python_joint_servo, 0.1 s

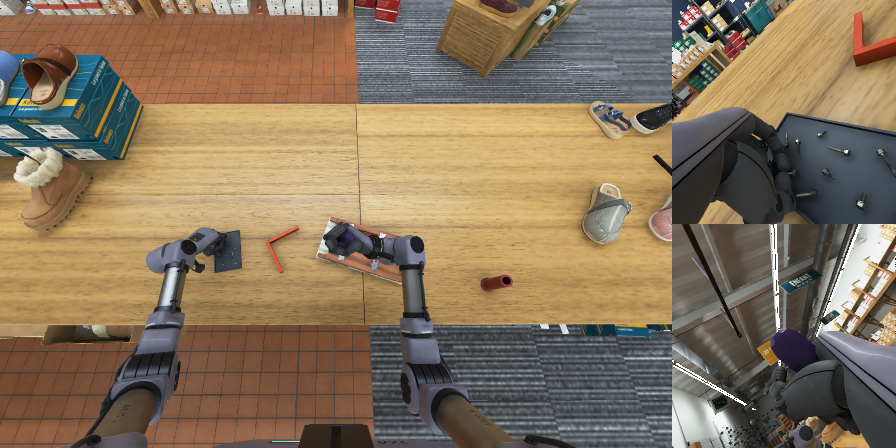R joints 2 -5 91 112 -86 -17, 368 33 1074, -53 83 20, 78 38 51, 0, tips 35 64 103, 21 39 66, 5 38 66, -11 34 63, -26 31 60. L joints 6 26 69 51 -47 -43, 470 435 760, 0 0 -100, -93 37 0, 0, tips 16 -39 108, 21 -54 109, 5 -44 74, -11 -40 66, -27 -38 59. Torso joints 558. Base. Head 0 69. Camera 216 0 1645, 36 0 -93, 0 -100 0
right.servo_j([0.033, -0.091, 1.595, 1.957, -1.504, -0.301])
right.gripper.move(0.000)
right.move_thumb(0.035, 0.064, 0.103)
right.move_index(0.021, 0.039, 0.066)
right.move_middle(0.005, 0.038, 0.066)
right.move_ring(-0.011, 0.034, 0.063)
right.move_little(-0.026, 0.031, 0.060)
left.servo_j([0.110, 0.448, 1.202, 0.896, -0.826, -0.754])
left.gripper.move(0.000)
left.move_thumb(0.016, -0.039, 0.108)
left.move_index(0.021, -0.054, 0.109)
left.move_middle(0.005, -0.044, 0.074)
left.move_ring(-0.011, -0.040, 0.066)
left.move_little(-0.027, -0.038, 0.059)
torso.move(0.558)
base.move(0.000, 0.000, 0.000)
head.move(0.000, 1.200)

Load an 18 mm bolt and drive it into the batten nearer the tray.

right.servo_j([0.032, -0.091, 1.600, 1.954, -1.505, -0.301])
right.move_thumb(0.035, 0.065, 0.102)
right.move_index(0.022, 0.045, 0.058)
right.move_middle(0.005, 0.047, 0.057)
right.move_ring(-0.012, 0.041, 0.052)
right.move_little(-0.028, 0.040, 0.047)
left.servo_j([0.109, 0.449, 1.201, 0.898, -0.824, -0.756])
left.move_thumb(0.016, -0.042, 0.109)
left.move_index(0.021, -0.050, 0.110)
left.move_little(-0.027, -0.038, 0.060)
